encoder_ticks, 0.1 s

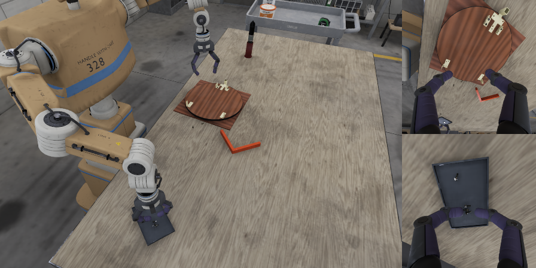R joints 85 34 -102 54 -74 4 69, 478 -386 25, 1 0 -100, 73 68 0, 19, tips 0 -18 130, 0 17 130. L joints 117 47 -114 114 -70 8 3, 402 287 171, 15 -10 -98, 89 44 9, 64, tips 0 40 146, 0 -40 146. Torso joints 467. Base. Camera 759 -700 824, -25 65 -71, 93 37 1
3018,2435,885,2666,1209,2098,2829,19,0,-18,130,0,17,130,3380,2580,756,3349,1253,2140,2083,64,0,40,146,0,-40,146,467,0,0,2048

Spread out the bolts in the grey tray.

3015,2435,884,2664,1212,2098,2828,19,0,-18,130,0,18,131,3380,2580,756,3350,1253,2139,2084,64,0,41,146,0,-40,146,467,0,0,2048
